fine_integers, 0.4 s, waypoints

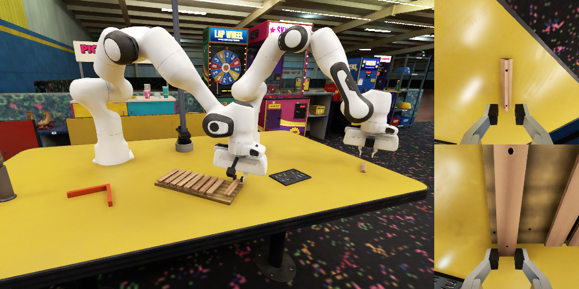R 475 129 33, -4 0 -100, -65 -76 2, 20. L 480 762 68, 0 1 -100, 78 62 0, 22. Camera 1155 -174 401, -91 29 -30, 30 95 1
47536,12950,3339,29316,-10917,-535,2037,47950,76241,6836,-13641,-28281,-81,2225

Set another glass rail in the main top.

47564,12922,2863,29343,-10932,-492,3536,47944,76250,6840,-13639,-28288,-76,2225
